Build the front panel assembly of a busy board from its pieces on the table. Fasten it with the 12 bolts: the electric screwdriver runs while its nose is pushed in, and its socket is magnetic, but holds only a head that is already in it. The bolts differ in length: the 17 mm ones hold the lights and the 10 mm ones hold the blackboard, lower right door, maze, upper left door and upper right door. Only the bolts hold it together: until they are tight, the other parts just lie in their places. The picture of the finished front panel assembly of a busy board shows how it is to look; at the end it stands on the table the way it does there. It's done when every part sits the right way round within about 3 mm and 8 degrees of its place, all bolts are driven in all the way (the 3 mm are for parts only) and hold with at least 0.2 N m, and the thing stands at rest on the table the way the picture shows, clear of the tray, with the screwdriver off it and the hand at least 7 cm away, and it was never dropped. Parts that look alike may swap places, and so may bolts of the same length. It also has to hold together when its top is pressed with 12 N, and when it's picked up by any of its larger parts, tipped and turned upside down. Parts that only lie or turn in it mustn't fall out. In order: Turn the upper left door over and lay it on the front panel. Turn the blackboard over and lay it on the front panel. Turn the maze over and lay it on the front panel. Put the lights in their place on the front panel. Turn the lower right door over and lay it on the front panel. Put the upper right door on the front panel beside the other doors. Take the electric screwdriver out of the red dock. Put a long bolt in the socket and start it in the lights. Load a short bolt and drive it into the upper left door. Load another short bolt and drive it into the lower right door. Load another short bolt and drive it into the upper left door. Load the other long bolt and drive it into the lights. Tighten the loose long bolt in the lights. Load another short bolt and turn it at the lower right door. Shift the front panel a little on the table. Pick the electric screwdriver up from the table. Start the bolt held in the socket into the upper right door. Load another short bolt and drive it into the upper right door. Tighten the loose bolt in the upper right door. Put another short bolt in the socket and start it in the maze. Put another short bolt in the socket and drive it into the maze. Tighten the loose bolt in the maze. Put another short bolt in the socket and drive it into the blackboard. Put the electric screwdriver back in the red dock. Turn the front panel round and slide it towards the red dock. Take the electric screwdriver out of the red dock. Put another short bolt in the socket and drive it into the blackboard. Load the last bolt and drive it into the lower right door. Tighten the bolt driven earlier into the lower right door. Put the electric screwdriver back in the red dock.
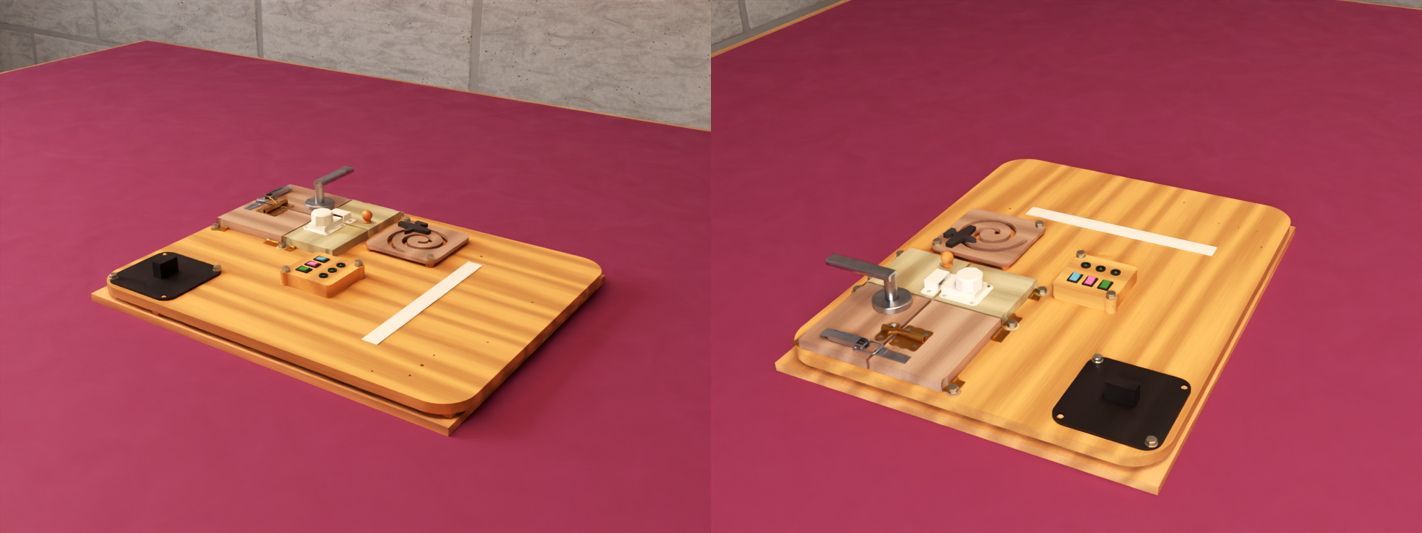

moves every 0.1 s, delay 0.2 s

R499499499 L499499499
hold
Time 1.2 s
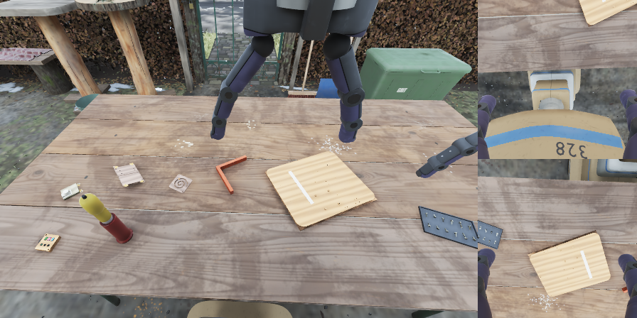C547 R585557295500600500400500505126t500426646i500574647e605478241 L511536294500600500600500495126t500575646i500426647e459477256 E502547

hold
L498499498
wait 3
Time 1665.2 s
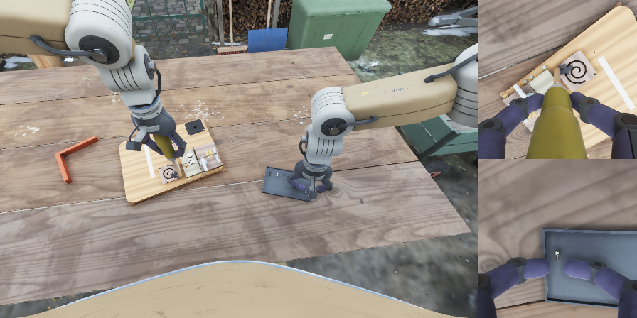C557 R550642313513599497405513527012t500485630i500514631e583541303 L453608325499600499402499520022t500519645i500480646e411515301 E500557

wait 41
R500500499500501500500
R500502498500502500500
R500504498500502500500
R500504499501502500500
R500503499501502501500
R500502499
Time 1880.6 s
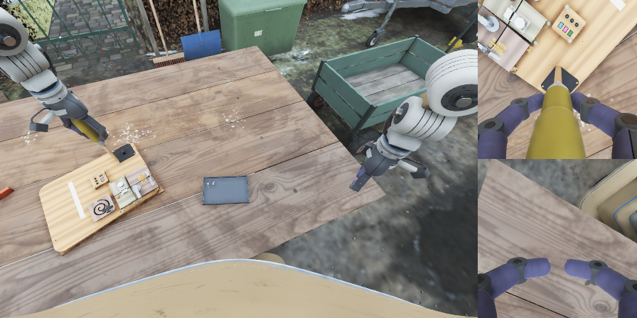C557 R578624311500600500435500424012t500486630i500514631e619532284 L395613342500600502402500520022t500520645i500481646e385522291 E500557

L502499499
L501498500
hold
L499497499
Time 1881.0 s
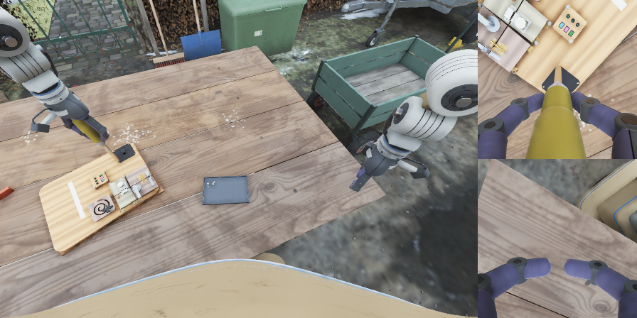C557 R578624311500600500435500424012t500486630i500514631e619532284 L395613342500600502402500520022t500520645i500481646e385522291 E500557

L499498499
L499499498
hold
hold
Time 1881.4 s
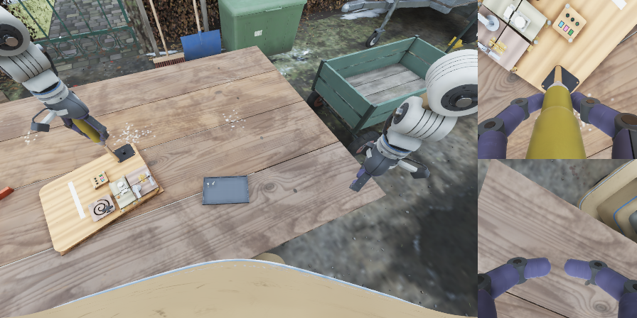C557 R578624311500600500435500424012t500486630i500514631e619532284 L395613343500600502402500520022t500520645i500481646e385522291 E500557

L501498498
hold
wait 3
Le496529502
hold
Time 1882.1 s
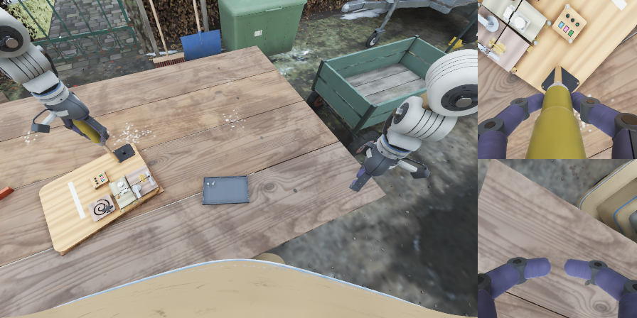C557 R578624311500600500435500424012t500486630i500514631e619532284 L395613343500600502402500520022t500520645i500481646e385523291 E500557

hold
hold
hold
hold
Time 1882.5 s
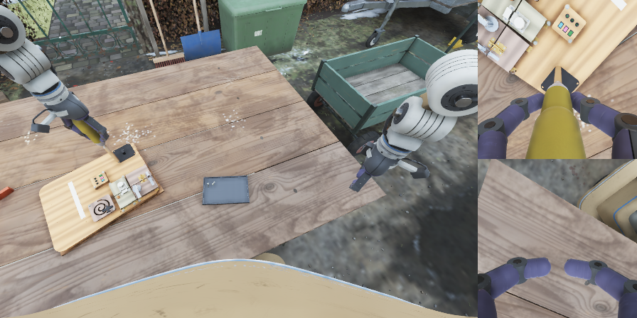C557 R578624311500600500435500424012t500486630i500514631e619532284 L395613342500600502402500520022t500520645i500481646e383530291 E500557

hold
L501498499
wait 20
L501498498
hold
L501499499
L500499500
hold
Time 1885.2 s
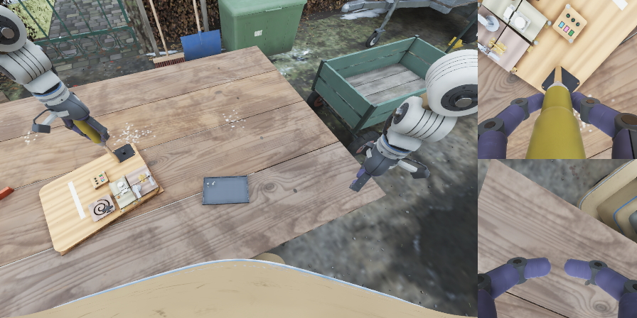C557 R578624311500600500435500424012t500486630i500514631e619532284 L395614343500600502402500520022t500520645i500481646e383530291 E500557

L499498498
hold
L500498497
L501498497
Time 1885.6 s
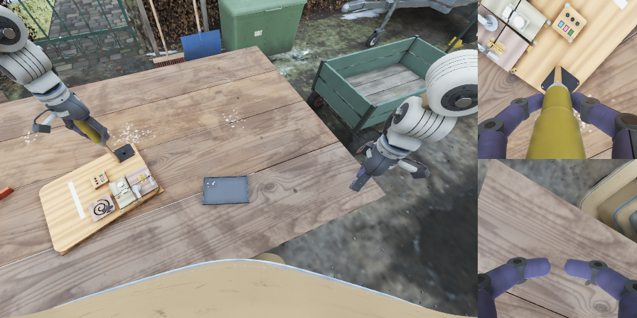C557 R578624311500600500435500424012t500486630i500514631e619532284 L395614343500600502402500520022t500520645i500481646e384530291 E500557

L502498497
L502499498
hold
L501498499
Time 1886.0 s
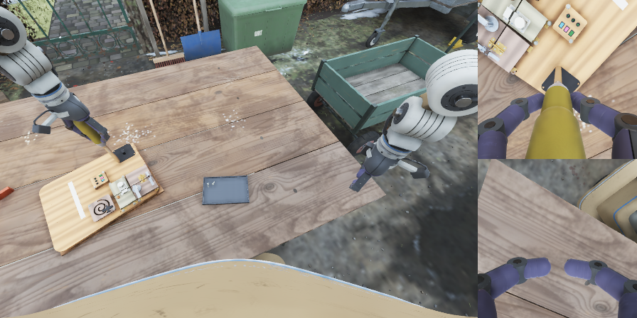C557 R578624311500600500435500424012t500486630i500514631e619532284 L395614342500600502402500520022t500520645i500481646e383530291 E500557

L501498500
hold
L500498499
hold
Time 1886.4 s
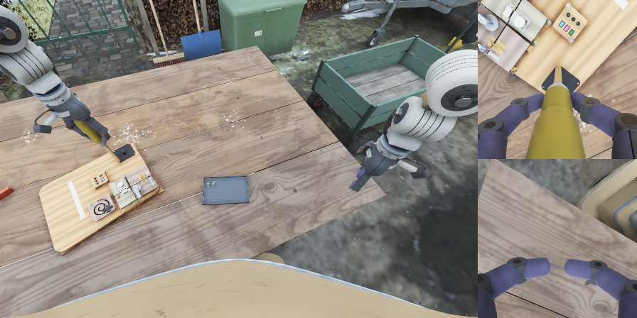C557 R578624311500600500435500424012t500486630i500514631e619532284 L396614343500600502402500520022t500520645i500481646e384530291 E500557

L499498498
hold
L500499498
L501499498
hold
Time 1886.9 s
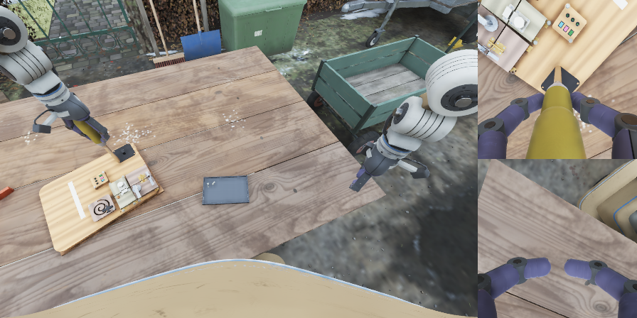C557 R578624311500600500435500424012t500486630i500514631e619532284 L395614343500600502402500520022t500520645i500481646e384530291 E500557

hold
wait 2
Le502514502
Re499501501
hold
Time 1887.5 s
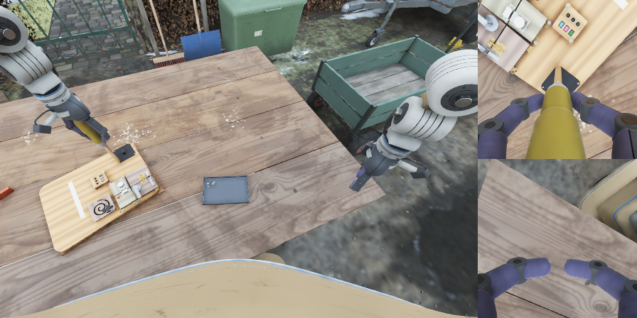C557 R578624311500600500435500424012t500486630i500514631e619532284 L395614343500600502402500520022t500520645i500481646e383530291 E500557

L500501498
L501504498
L500506498
L500507498
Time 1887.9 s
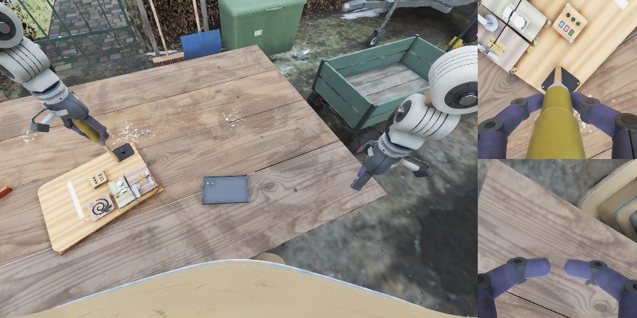C557 R578622311500600500435500424012t500486630i500514631e619531284 L395613343500600502402500520022t500520645i500481646e383532291 E500557

L500508498
L499509497
L499510497t500469484i500543473
L499511497
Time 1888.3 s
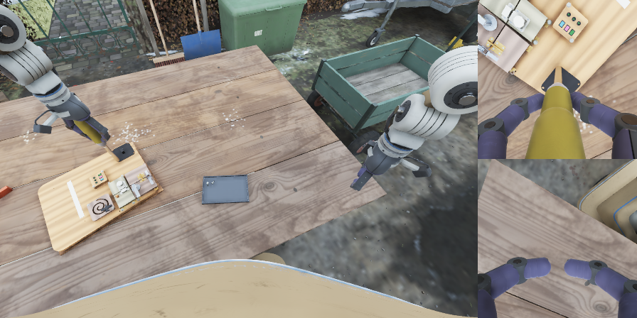C557 R578622311500600500435500424012t500486630i500514631e618531284 L395614343500600502402500520022t500520645i500481646e383533292 E500557

hold
L498511497
L498512497
hold
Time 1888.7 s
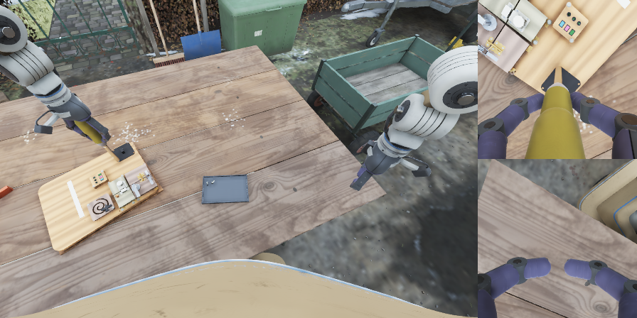C557 R578622312500600500435500424012t500486630i500514631e618531285 L395614343500600503402499520022t500519645i500481646e383533292 E500557

hold
hold
hold
hold
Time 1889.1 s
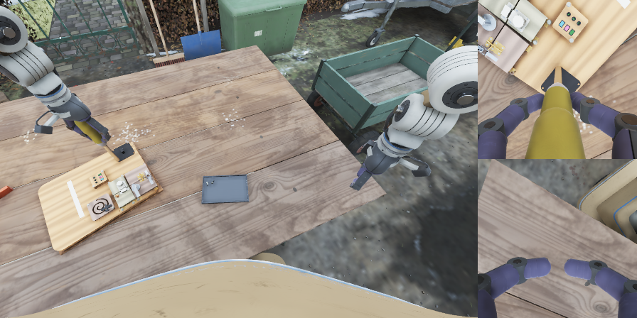C557 R578622312500600500435500424012t500486630i500514631e618531285 L395615343500600503402499520022t500519645i500481646e383533292 E500557

hold
hold
L499512497
hold
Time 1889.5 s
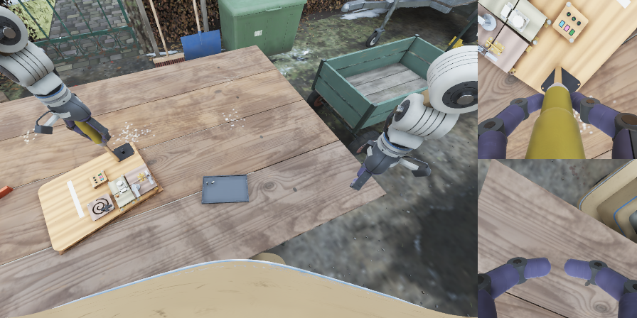C557 R578622312500600500435500424012t500486630i500514631e618531285 L395615343500600502402499520022t500519645i500481646e383533292 E500557

hold
hold
hold
hold
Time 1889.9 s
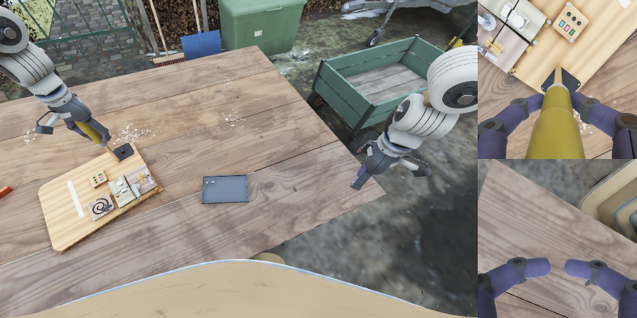C557 R578622312500600500435500424012t500486630i500514631e618531285 L395615343500600502402499520022t500519645i500481646e383533292 E500557

hold
hold
L499512497
hold
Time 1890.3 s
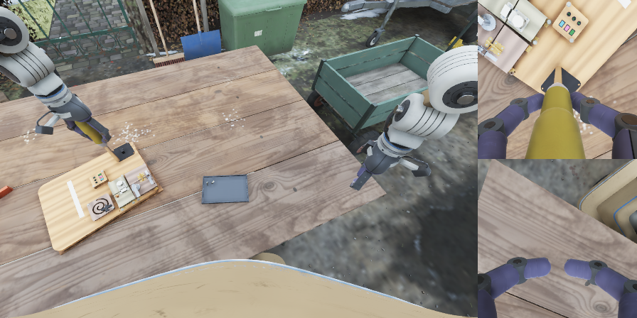C557 R578622312500600500435500424012t500486630i500514631e618531285 L395615343500600502402499520022t500519645i500481646e383533292 E500557

hold
hold
hold
hold
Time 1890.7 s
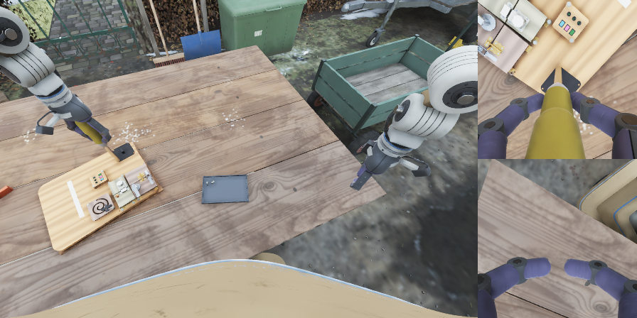C557 R578622312500600500435500424012t500486630i500514631e618531285 L395615343500600502402499520022t500519645i500481646e383533292 E500557

hold
L499512497
hold
hold
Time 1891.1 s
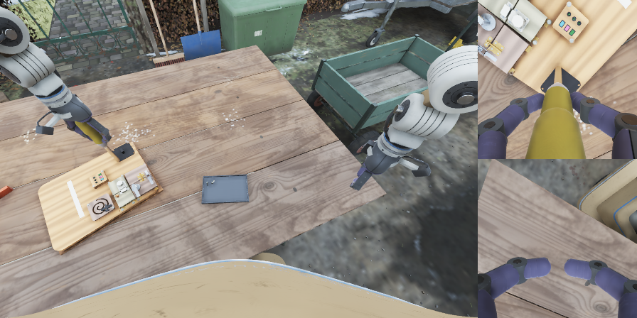C557 R578622312500600500435500424012t500486630i500514631e618531285 L395615343500600502402499520022t500519645i500481646e383533292 E500557

hold
hold
hold
hold
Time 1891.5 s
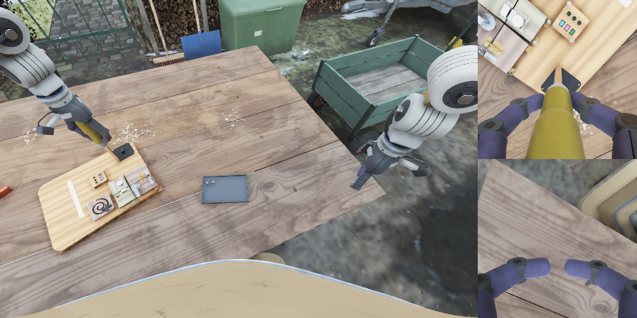C557 R578622312500600500435500424012t500486630i500514631e618531285 L395615344500600503402499520022t500519645i500481646e383534292 E500557

hold
hold
Le500517500
hold
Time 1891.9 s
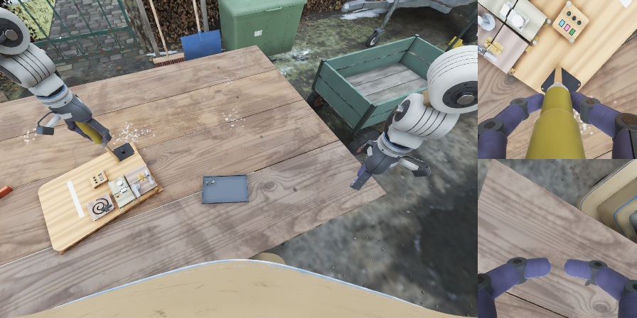C557 R578622312500600500435500424012t500486630i500514631e618531285 L395615344500600503402499520022t500519645i500481646e383534292 E500557

L498511496
hold
hold
hold
